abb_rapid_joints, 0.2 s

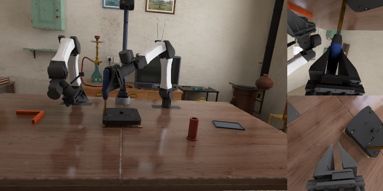R joints -2 17 110 77 56 17, 270 -201 85, -32 58 -75, 52 77 37, 18. L joints 50 7 111 -6 89 0, 383 -87 169, 59 -71 -39, 77 64 0, 30. Camera 1360 -9 386, -97 11 -23, 10 99 7
T_ROB_R: MoveAbsJ [-2.2,17.2,109.9,77.1,55.7,16.8], vmax, fine, tool0;
T_ROB_R: g_MoveTo 18.2;
T_ROB_L: MoveAbsJ [50.0,6.9,111.5,-5.7,89.4,0.0], vmax, fine, tool0;
T_ROB_L: g_MoveTo 30.0;

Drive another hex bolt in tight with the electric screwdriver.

T_ROB_L: MoveAbsJ [50.1,7.1,111.2,-5.6,89.5,-0.2], vmax, fine, tool0;
T_ROB_L: g_MoveTo 20.0;
